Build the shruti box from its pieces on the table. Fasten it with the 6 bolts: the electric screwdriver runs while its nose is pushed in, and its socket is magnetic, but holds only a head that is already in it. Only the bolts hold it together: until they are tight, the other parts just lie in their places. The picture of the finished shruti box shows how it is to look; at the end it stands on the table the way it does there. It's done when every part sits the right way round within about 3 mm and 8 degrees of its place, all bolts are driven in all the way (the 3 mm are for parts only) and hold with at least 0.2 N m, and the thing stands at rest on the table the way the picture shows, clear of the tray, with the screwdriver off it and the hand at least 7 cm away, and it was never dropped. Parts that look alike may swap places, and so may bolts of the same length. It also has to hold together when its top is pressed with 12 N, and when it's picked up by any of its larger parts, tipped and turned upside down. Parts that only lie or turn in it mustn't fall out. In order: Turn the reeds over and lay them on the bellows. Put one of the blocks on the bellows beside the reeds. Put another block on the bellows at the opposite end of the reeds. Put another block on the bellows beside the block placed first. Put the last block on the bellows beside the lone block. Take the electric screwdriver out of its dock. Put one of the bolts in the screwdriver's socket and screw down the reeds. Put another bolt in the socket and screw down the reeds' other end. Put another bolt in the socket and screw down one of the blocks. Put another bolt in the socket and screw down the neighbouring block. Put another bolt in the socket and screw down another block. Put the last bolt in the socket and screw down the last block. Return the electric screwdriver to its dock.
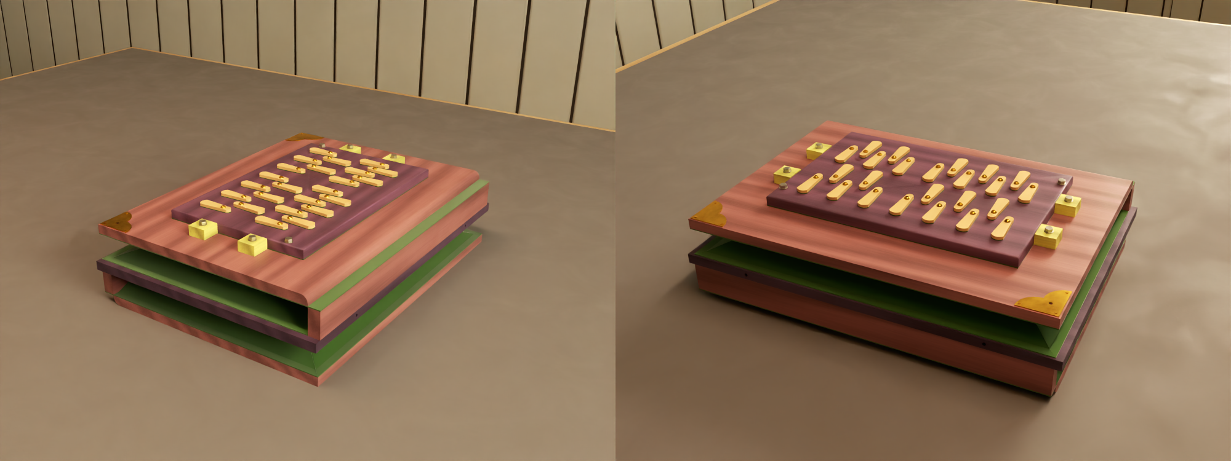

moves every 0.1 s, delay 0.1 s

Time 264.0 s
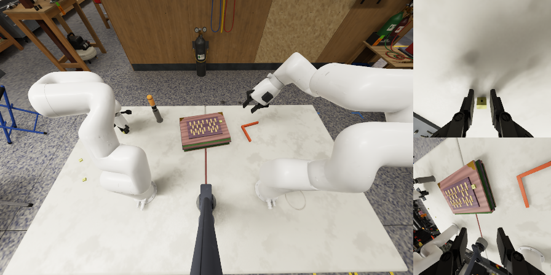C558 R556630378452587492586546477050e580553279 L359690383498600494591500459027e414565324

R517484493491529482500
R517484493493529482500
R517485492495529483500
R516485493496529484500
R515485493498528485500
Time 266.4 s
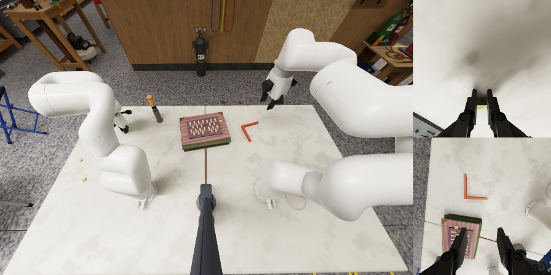C558 R572615371500600500535500407050e571557264 L359690383497600494591500459016e414565324

hold
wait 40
L500496500
L499490500
L499478501
L500468500
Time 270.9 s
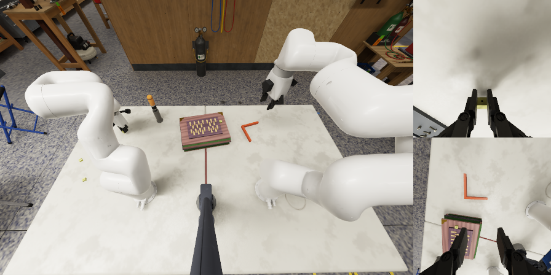C558 R572615371500600500535500407050e571557264 L358687383497600494591500459016e414564322

L505459500500503500500
L514458496499507499500
L526465493498513499500
L537477489498519499500
L544485488499523498500
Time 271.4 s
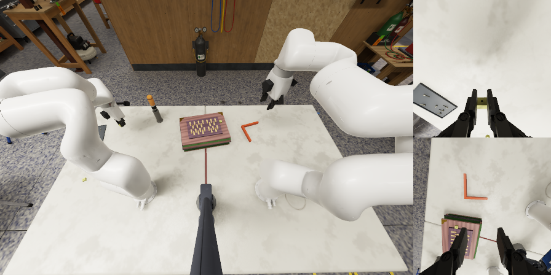C558 R572615371500600500535500407050e571557264 L367667381497600494584499446016e412556304

L546489488499524498500
L547489488499523498500
L549490488499523497500
L547490489500522495500
L549493490501521492500e487502477
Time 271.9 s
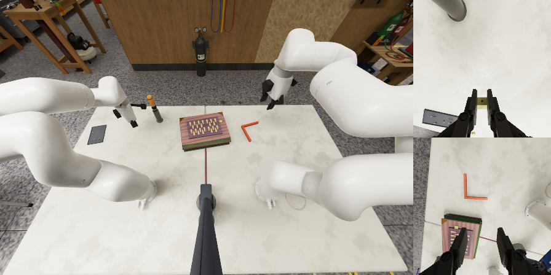C558 R572615371500600500536500407050e571557264 L392661374499600494553496416016e408553285

L548494492503518488500
L550496494505516483500
L552498498507513478500
L551501501508509474500
L549503504509506469500
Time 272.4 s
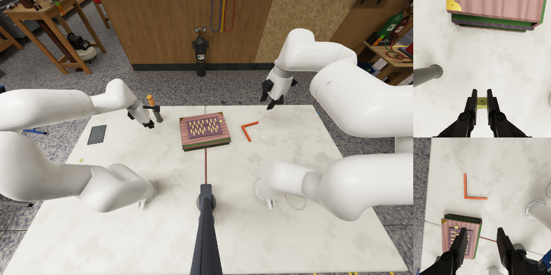C558 R572615371500600500535500407050e571557264 L420659371526597500523494403016e401555275

L546505507509502466500
L543506508509499465500
L540506508509498465500e478506529
L537505509509498466500e472511536
L536504510508497466500e455523541
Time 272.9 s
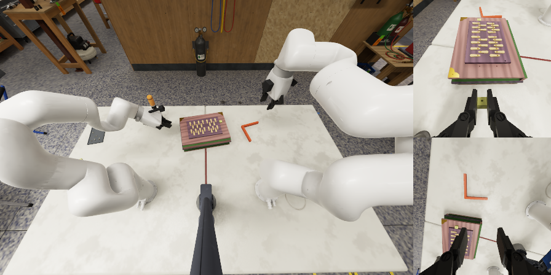C558 R572615371500600500536500407050e571557264 L444661375577563511516497401016e392557283

L535505510507497467500
L533508508506498470500
L528508506505498476500
L518505505503498484500
L509503503501499491500
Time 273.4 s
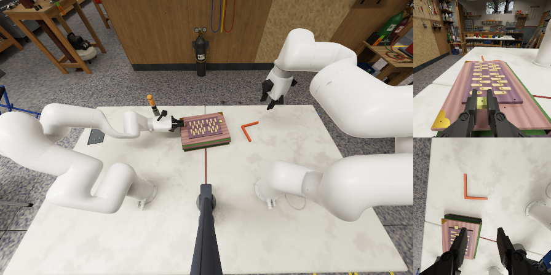C558 R572615371500600500535500406050e571557264 L462664379598513518518500402016e363580305

L503501502501499496500
hold
hold
hold
hold
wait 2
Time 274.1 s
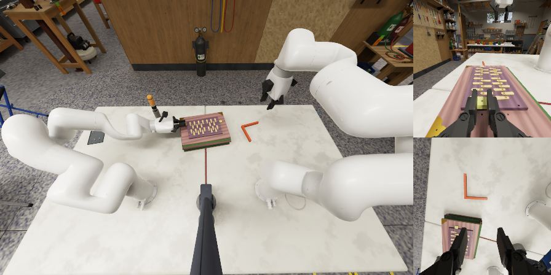C558 R572615371500600500535500407050e571557264 L463664379598507519519500402016e358587308

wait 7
L500501500
L500503500e502498502
L500504500
L500504500
L499505500
L499506500
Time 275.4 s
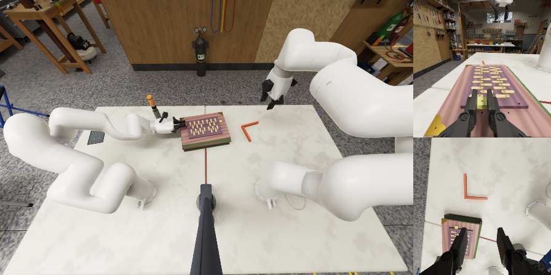C558 R572615371500600500535500407050e571557264 L463666379598507519519500402016e359587309

L500506500
L501505500
L500505500
L500505500
L500505500
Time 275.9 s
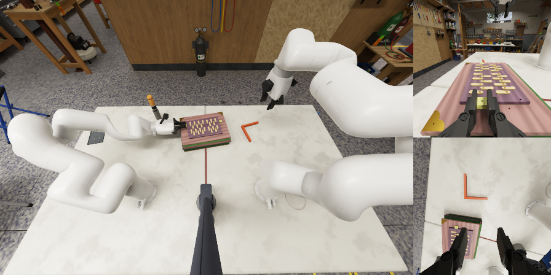C558 R572615371500600500535500407050e571557264 L463669379598507519519500402016e358590310

L500505500
L499505500
L500504500
L500503500
L500503500
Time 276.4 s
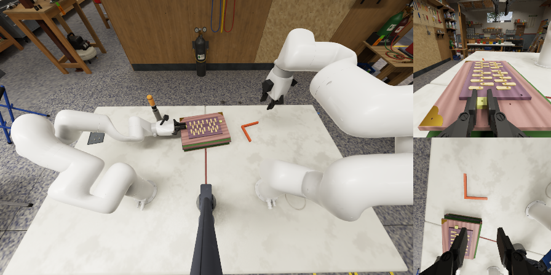C558 R572615371500600500535500407050e571557264 L463671379598507519519500402016e357592312

L500503500
L500500500
hold
hold
hold
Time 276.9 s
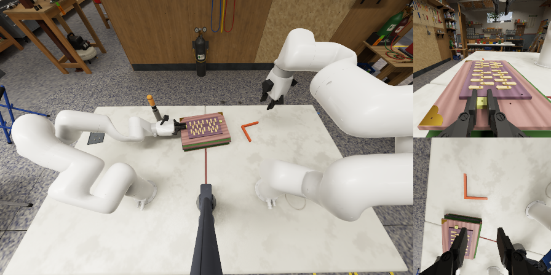C558 R572615371500600500535500407050e571557264 L463671379598507519519500402016e357592312

hold
hold
hold
hold
hold
hold
hold
hold
hold
hold
hold
hold
hold
L501500500
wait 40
L500500500499500500514
L500500500499500500509
hold
hold
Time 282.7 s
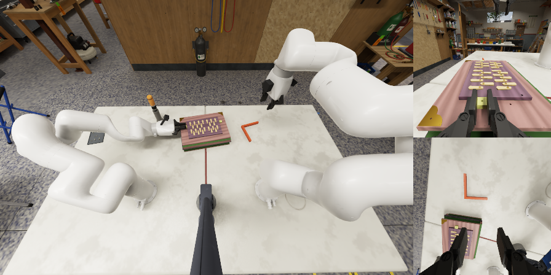C558 R572615371500600500535500407050e571557264 L463671379598507519519499402018e357592312

hold
L499495499
L496487499
L487480497497500502500
L476475493491499504500
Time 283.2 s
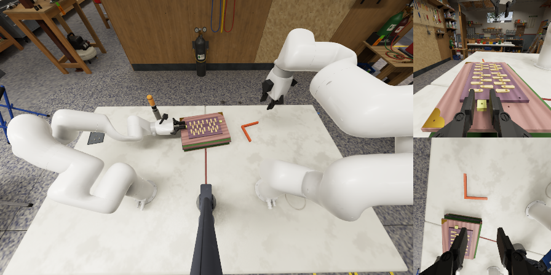C558 R572615371500600500535500407050e571557264 L462668379598507519519499402025e357590310

L466478488483498506505e533449461
L458486483477497508500
L452490481474495509500
L451491481474494509500e565460474
L451491481473493509505e562471480
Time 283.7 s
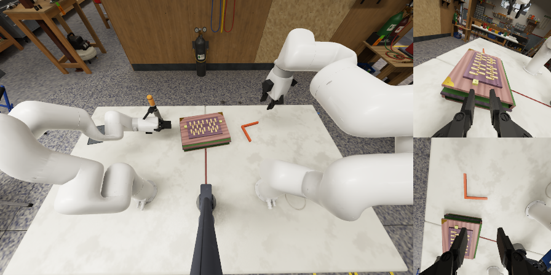C558 R572615371499600500535500407050e571557264 L440659371594529519529467410025e378564290

L452491480473492509505e534487472
L452493480474490509496
L451493481475489510500
L451494481476488510500
L448496481477486511500
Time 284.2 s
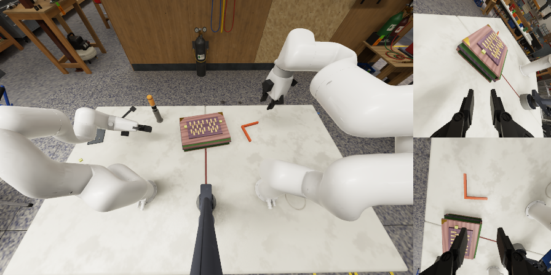C558 R572615371499600500535500406050e571557264 L414655361583554516552437442026e396557274

L448499480477485511500
L448500481478483512500
L450503482479483512500
L449505483480482512500
L450507482482481512500
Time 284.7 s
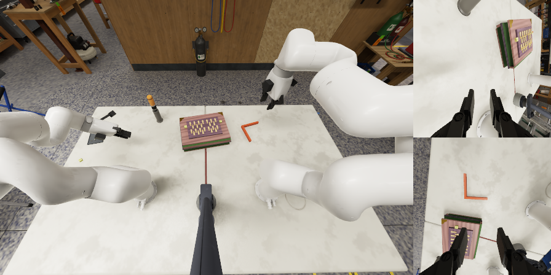C558 R572615371500600500536500407050e571557264 L386656350564576512577437491027e402556267

L449509482483480513500
L448512481484479513500
L450514482485478513500
L449515481487477514500
L451516482488478514500
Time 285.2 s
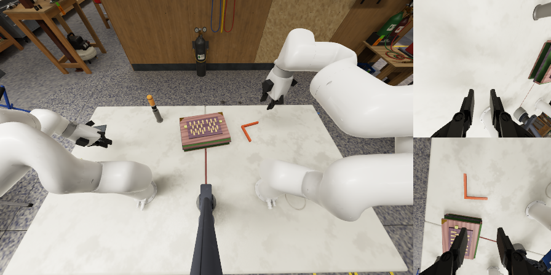C558 R572615371500600500535500407050e571557264 L359662340541591508582459539027e406554274

L451517482489477514500
L452517484491477514500
L451517483492477514500
L450517482493476515500
L456515484495479514500
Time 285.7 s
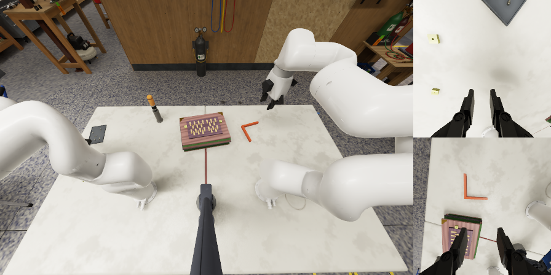C558 R572615371500600500536500407050e571557264 L333672330516599503563488577027e405554287

L463513487497483512500
L475510492499489508500
L487507496500494505500
L494504499
L499503500
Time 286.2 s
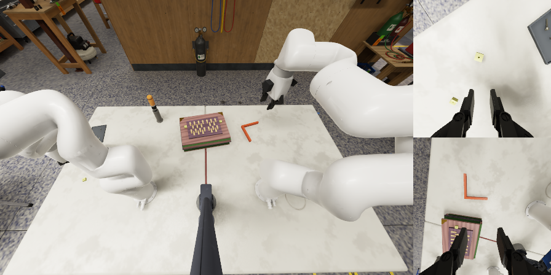C558 R572615371500600500535500407050e571557264 L319677325501600501544499590027e402556299

L500502500
hold
hold
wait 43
L499500501
L495501502500503500500
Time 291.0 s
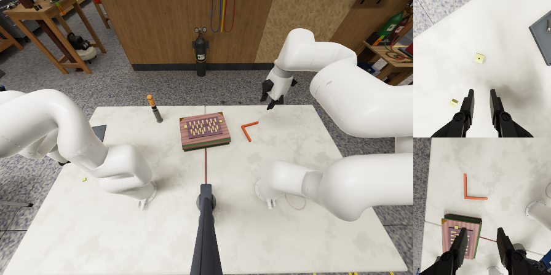C558 R572615371500600500535500407050e571557264 L319678325500600501544499590027e402556300

L489503505500507500500
L480507508500512500500
L473512512500517500500
L474515511500517500500
L478516510500514500500
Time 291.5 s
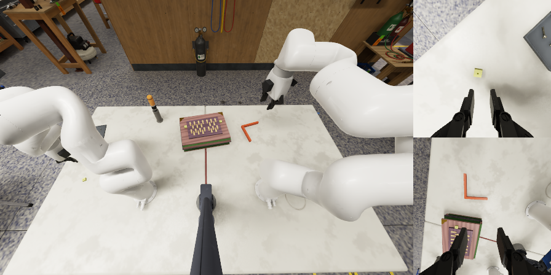C558 R572615371500600500536500407050e571557264 L311681328500600501559499581027e396561310

L487515506500508500500
L494513503500504500500
L498511500
L500509500
L500506499
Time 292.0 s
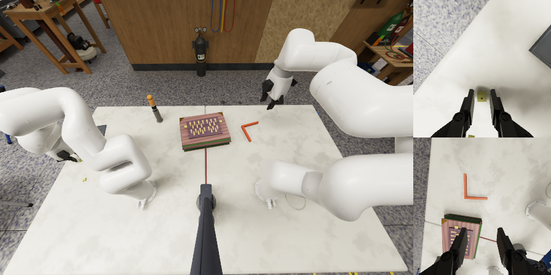C558 R572615371500600500535500407050e571557264 L305689331501600500570499571027e389567318

hold
hold
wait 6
L500501500500500500473
hold
hold
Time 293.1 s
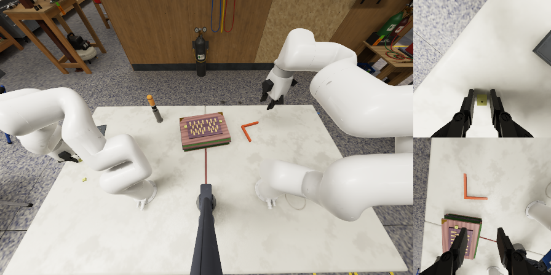C558 R572615371500600500535500407050e571557264 L305690331501600500570499571027e388568318

hold
hold
hold
hold
hold
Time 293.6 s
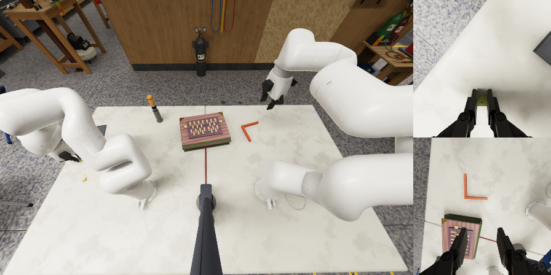C558 R572615371500600500535500407050e571557264 L305691331501600500570499571016e388568318

hold
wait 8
L500495500
L500488500e507496498
L500476500
L502464500
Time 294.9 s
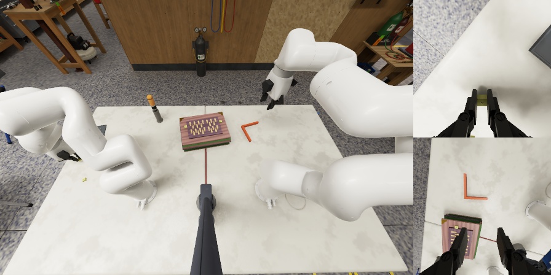C558 R572615371500600500535500407050e571557264 L305687331501600500570499571016e389567318

L508458501500502500500
L522460505500506500500
L535470507499510499500
L544482509499513499500
L552491510499514499500
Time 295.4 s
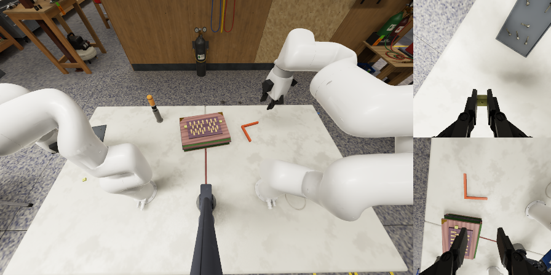C558 R572615371500600500535500407050e571557264 L315668333500600501577500564016e401557301

L553494511500515500500
L551494511500515500500
L553494511500515499500
L551494511499514499500
L550494511500514499500
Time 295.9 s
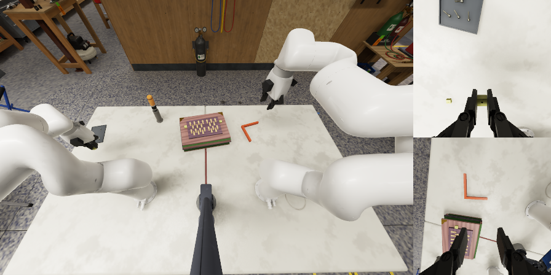C558 R572615371500600500535500407050e571557264 L344664339500600501592500540016e408554272

L551494511500514500500
L551493511500514500500
L553494511499515499500
L551494511499514499500
L551495511500514499500
